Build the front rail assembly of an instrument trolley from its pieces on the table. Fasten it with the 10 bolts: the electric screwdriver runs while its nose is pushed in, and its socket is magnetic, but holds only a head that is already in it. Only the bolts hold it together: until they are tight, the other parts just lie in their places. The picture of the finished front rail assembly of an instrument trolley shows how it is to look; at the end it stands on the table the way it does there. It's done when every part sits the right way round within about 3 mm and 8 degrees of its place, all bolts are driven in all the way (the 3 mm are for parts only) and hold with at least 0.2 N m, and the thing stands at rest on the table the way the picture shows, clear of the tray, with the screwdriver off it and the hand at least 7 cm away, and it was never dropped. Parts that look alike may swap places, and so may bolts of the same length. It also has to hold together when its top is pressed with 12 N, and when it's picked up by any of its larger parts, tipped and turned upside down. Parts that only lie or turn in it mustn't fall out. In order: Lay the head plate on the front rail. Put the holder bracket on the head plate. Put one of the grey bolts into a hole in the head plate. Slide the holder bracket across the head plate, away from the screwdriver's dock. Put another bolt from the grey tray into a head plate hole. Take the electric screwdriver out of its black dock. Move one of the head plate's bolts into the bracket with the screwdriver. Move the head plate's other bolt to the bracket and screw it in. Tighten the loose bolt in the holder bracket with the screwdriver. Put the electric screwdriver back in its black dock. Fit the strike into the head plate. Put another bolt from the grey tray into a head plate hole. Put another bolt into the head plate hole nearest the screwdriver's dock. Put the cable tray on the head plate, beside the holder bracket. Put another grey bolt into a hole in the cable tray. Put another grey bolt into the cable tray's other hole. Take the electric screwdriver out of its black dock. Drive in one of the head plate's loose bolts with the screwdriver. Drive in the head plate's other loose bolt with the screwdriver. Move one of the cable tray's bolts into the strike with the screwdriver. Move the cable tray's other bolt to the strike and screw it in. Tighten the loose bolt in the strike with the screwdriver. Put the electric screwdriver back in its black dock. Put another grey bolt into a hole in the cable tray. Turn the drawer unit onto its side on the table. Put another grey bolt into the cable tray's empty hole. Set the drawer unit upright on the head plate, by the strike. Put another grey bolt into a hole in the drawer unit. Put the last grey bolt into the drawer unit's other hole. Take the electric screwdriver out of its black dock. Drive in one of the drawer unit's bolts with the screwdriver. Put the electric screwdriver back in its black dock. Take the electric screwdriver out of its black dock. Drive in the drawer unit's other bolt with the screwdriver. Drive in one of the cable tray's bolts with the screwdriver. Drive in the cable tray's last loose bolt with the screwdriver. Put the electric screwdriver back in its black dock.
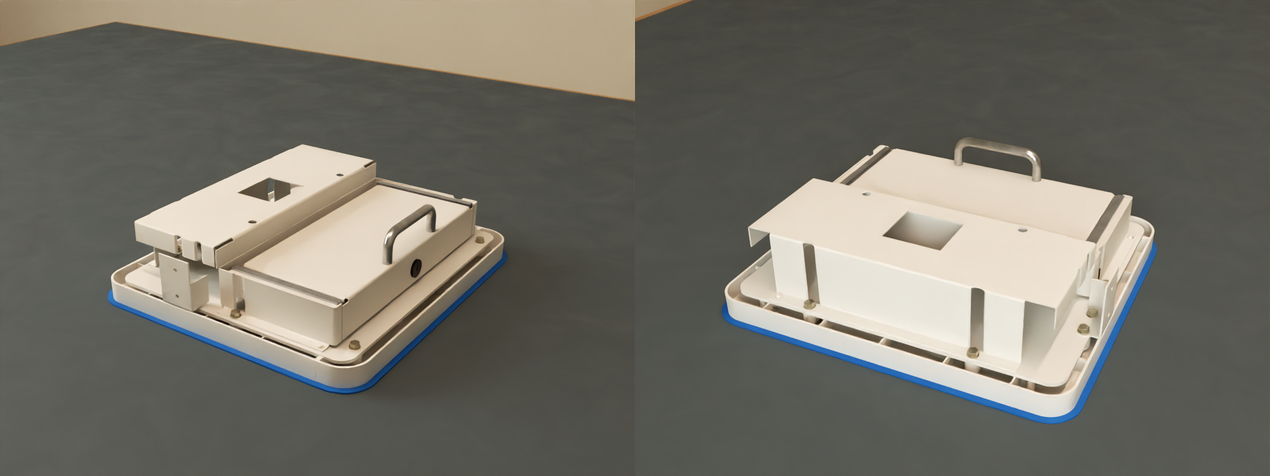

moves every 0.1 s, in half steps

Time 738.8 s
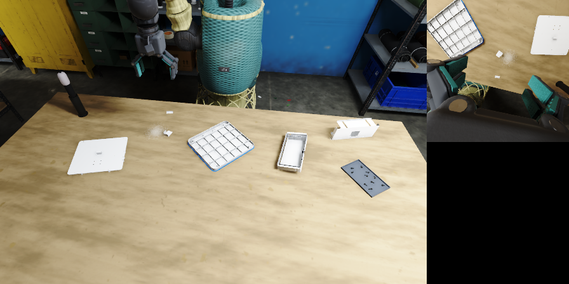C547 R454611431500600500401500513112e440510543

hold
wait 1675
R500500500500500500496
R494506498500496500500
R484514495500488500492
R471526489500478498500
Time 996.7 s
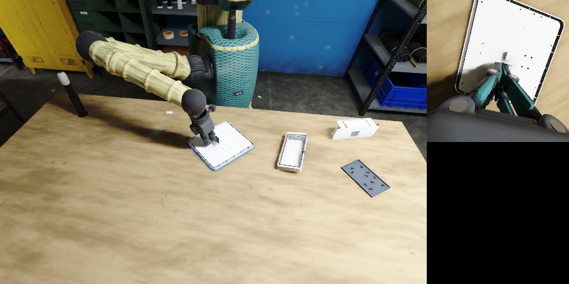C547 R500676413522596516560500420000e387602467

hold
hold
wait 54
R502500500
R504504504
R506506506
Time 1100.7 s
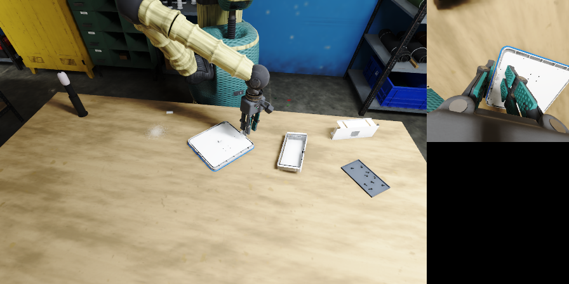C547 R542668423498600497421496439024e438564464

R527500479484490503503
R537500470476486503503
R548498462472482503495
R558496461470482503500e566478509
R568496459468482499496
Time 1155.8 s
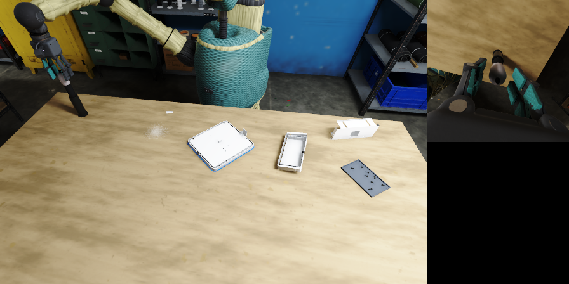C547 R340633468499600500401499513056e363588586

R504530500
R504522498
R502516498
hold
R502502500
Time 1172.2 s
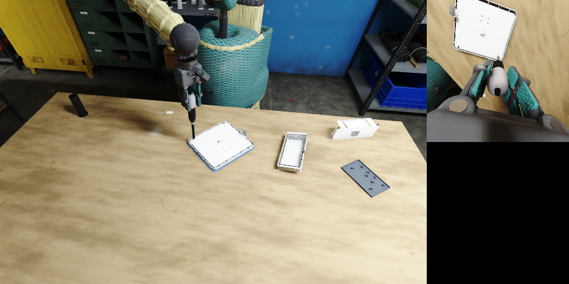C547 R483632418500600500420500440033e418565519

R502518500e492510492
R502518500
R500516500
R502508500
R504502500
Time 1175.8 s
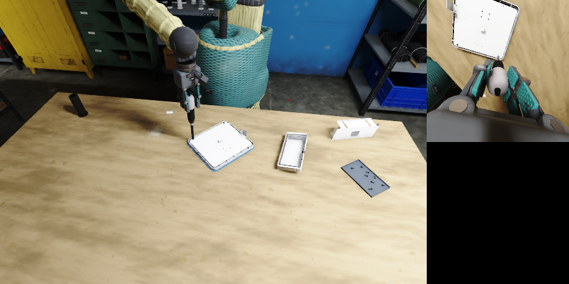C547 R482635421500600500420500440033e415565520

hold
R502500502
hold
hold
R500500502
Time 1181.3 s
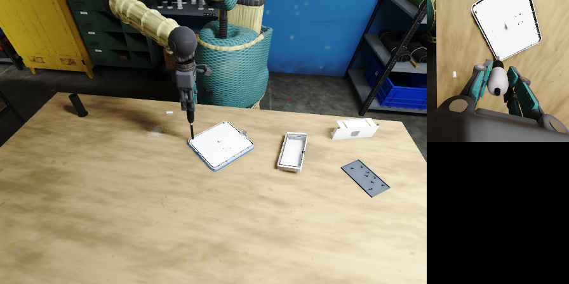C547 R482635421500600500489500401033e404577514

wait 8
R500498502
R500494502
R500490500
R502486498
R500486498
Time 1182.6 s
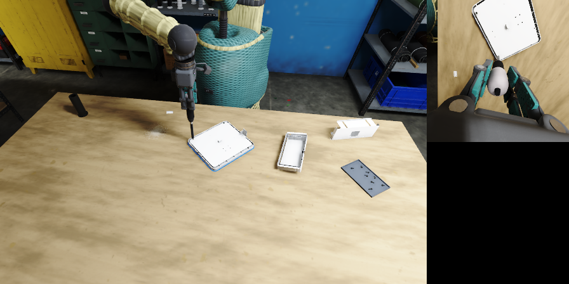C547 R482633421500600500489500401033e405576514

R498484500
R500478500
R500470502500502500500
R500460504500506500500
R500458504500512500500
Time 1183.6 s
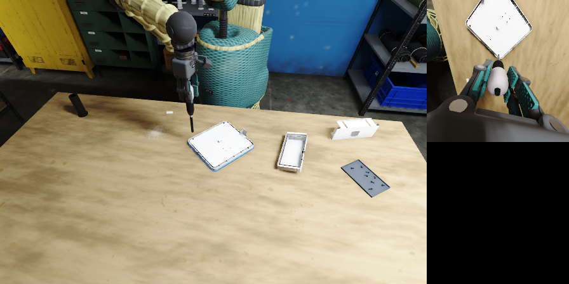C547 R482624420500600501456501410033e411570517

R504502496500536500500
R504500496500536500500e516488505
R504500496500536502500
R504500496500536500500
R506504496500534500500
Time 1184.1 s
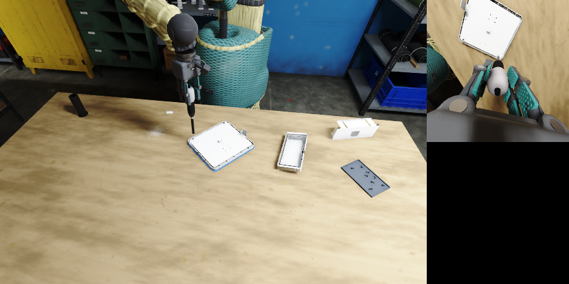C547 R483625419501600501428501430033e416566519

R506510496500526500500
R504518498500518500500
R500522500e496506496
R498520502
R498512502
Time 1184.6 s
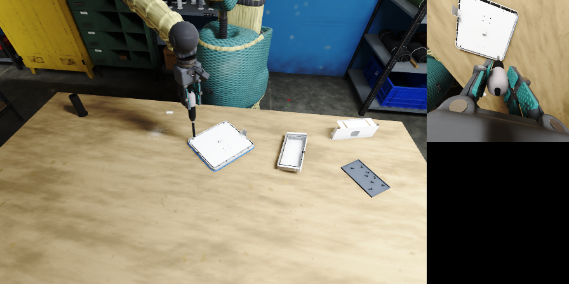C547 R483631419501600501421501439033e417566519

hold
hold
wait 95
R500498500
R496504504
R490512508
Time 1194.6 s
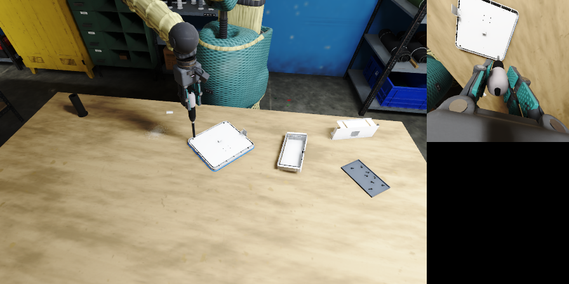C547 R483631419501600501421501439033e417566519

R490514508
R496512504
hold
hold
R500498500
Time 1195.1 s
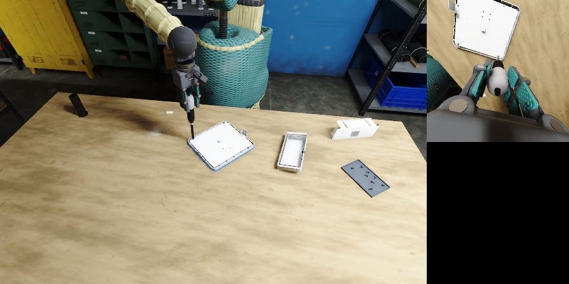C547 R482634420501600501421501439033e415566520

hold
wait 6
R502500500
hold
R500500500
R498500500
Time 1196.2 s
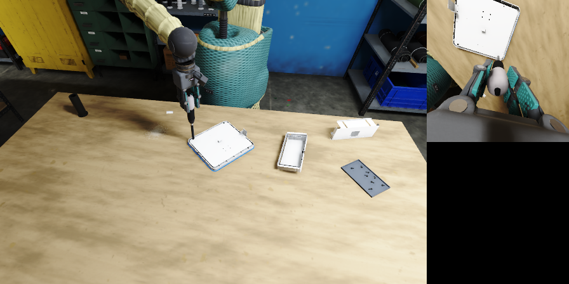C547 R482635420501600501421501439033e415566520

hold
hold
R498498500
hold
R496500500
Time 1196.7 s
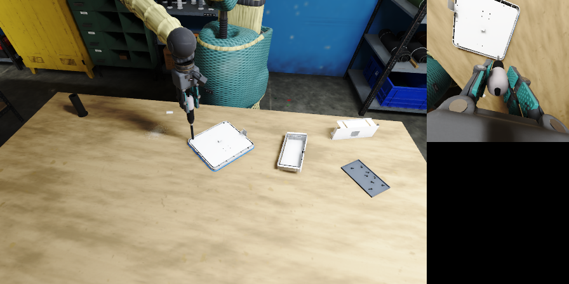C547 R481635420501600501421502439033e415566520

hold
R498500500500494502500
R498498500500480502500
R498496500500470502500
R498496498500466502500e485516485
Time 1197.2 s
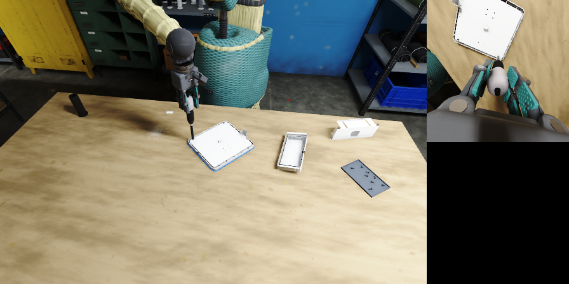C547 R481635420502600502430502429033e413568519

R500496498500464504500
R500498498500464502500
R500498500498466502500
R498500502498466502500
R498500502498464502500e486516489
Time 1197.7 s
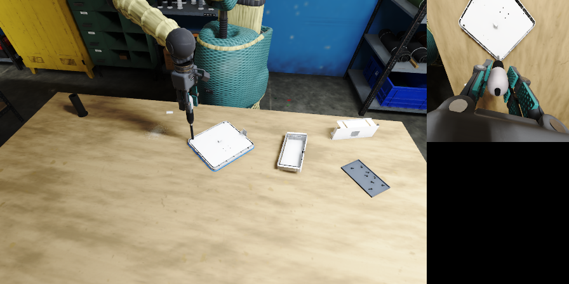C547 R481635420501600502457502410033e408573516

R500500500500464504500
R500498500500466502500
R500498500500466502500
R500498500500472502500
R502498500500486502500
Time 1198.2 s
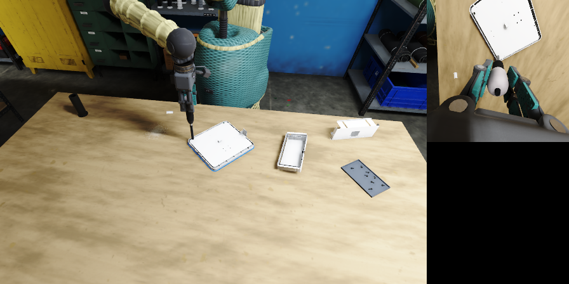C547 R481635420501600502487502401033e405577513

R504498502
R504498504
R504498502
Re498506496
R502498502
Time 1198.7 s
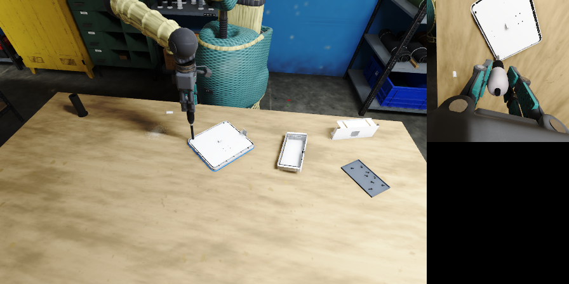C547 R482635420499600501489501401033e406577513

R502498502
hold
hold
hold
hold
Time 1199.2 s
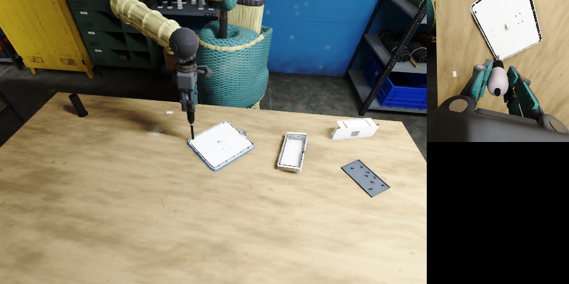C547 R482635420499600501489501401033e406577513

hold
hold
hold
hold
hold
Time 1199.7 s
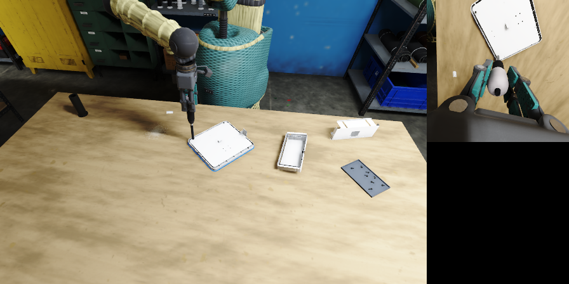C547 R482635420499600501488501401033e406577513

hold
hold
hold
hold
hold
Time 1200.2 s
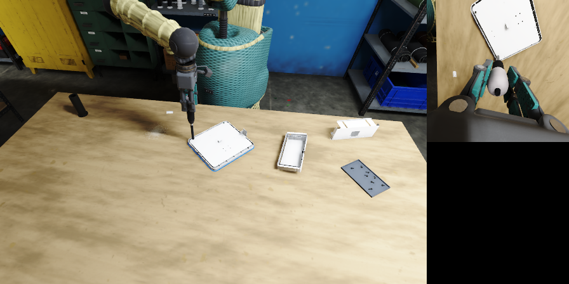C547 R482635420499600501488501401033e406577513

hold
hold
hold
hold
hold
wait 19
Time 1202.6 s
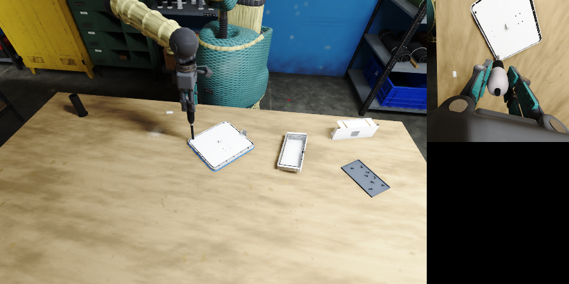C547 R482635420499600501488501401033e406577513

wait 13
R500496502
R500494502
R500490500
R500488498
R500486498
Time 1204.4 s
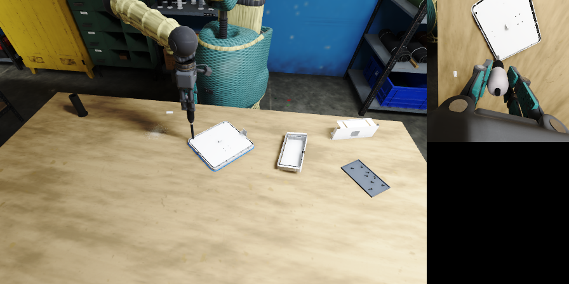C547 R482634420500600502488502401033e406577513

R500486500
R500478502
R502466502
R520458505
R546456508
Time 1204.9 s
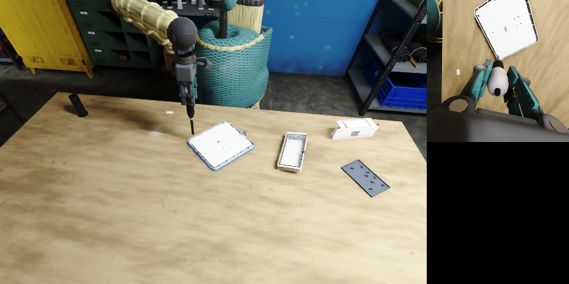C547 R483627421500600502488502401033e408574514

R574466509e545482486
R594482506
R602496503500502500500
R606496501e569490471
R606494503
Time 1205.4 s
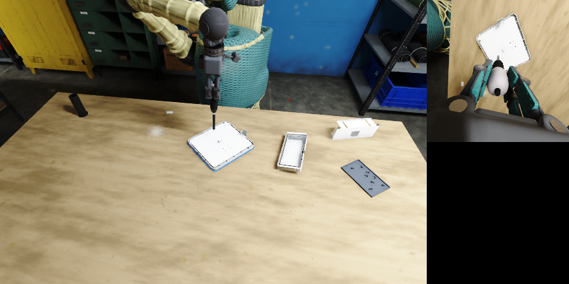C547 R508622422499600502488502401033e425570508

R602496507
R604496509
R600500509500502500500e571496479
R578514506
R550528504
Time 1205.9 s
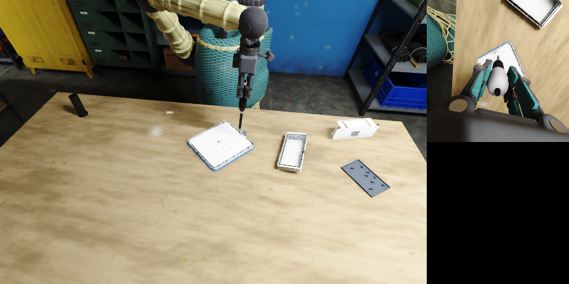C547 R534623424499600502487502401033e444568503

R524532503
R508532500
R500520500
R498506500
hold
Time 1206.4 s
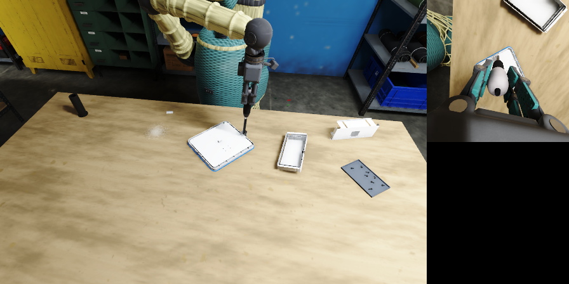C547 R537630424499600502487502401033e445569501

hold
hold
hold
hold
hold
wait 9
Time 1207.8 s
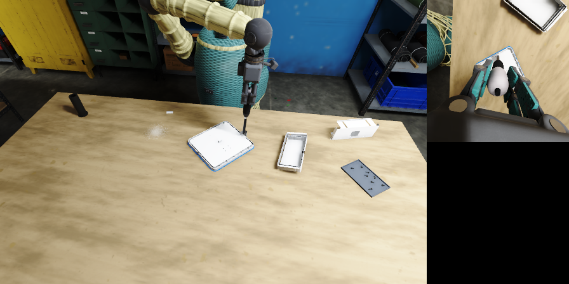C547 R537630424499600502487502401033e445569501

hold
hold
hold
hold
hold
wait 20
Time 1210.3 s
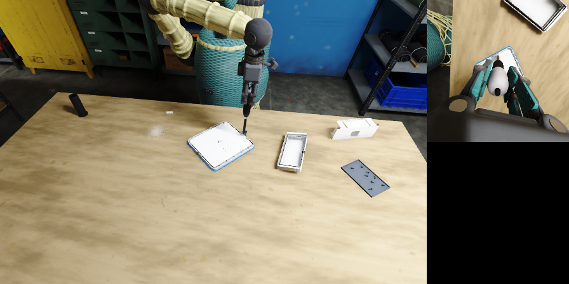C547 R537630424499600502487502401033e445569501

hold
hold
hold
hold
hold
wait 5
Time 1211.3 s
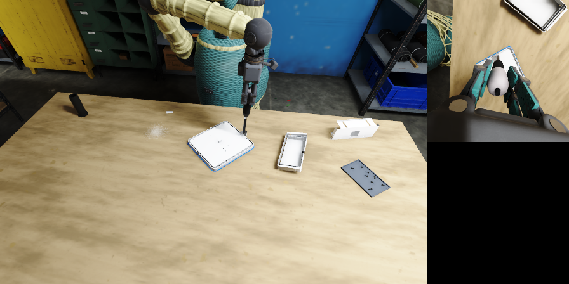C547 R537630424499600502487502401033e445569501

hold
hold
hold
hold
hold
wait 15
